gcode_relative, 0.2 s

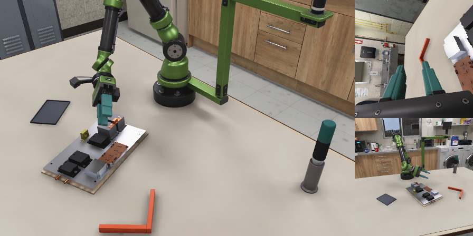R 393 140 162, 52 80 -29, 18 -43 -88, 33. Camera 781 890 757, -54 -60 -59, -74 67 0

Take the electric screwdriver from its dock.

G91 G1 X4.7 Y10.2 Z2.4 A2.2 B6.9 C-3.3 S33.1
